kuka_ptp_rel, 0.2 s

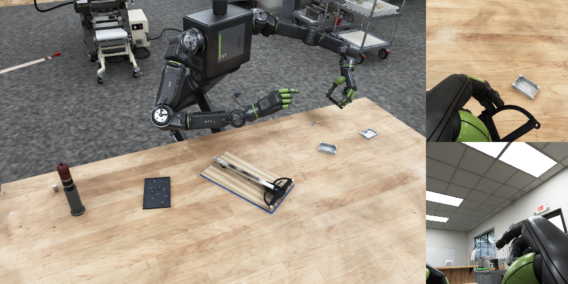R joints 26 43 -45 110 26 18 57, 475 -39 232, 30 94 -15, 52 -3 85, 44, tips 15 6 125, 15 86 126, 6 44 75, -10 40 66, -21 39 59. L joints 59 57 -54 91 94 -60 31, 532 218 148, -22 -60 -77, -98 14 17, 48, tips 16 -15 125, 24 -77 125, 6 -78 125, -10 -42 57, -22 -41 52. Torso joints 360. Base. Camera 1116 -1031 907, -58 53 -62, 67 74 1

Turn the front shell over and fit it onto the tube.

R: PTP_REL {A1 -1.42, A2 -7.15, A3 0.41, A4 -3.03, A5 -1.02, A6 1.89, A7 -3.31}
R: GRIP(36.9)
R: SET_thumb({thumb_x 0.0, thumb_y 1.4, thumb_z 0.7})
R: SET_index({index_x 0.0, index_y -0.6, index_z 0.7})
R: SET_middle({middle_x 0.0, middle_y 0.0, middle_z -0.9})
L: PTP_REL {A1 -0.23, A2 -2.74, A3 2.13, A4 -1.08, A5 6.60, A6 -0.71, A7 6.91}
L: GRIP(32.9)
L: SET_thumb({thumb_x -1.5, thumb_y 0.9, thumb_z 0.0})
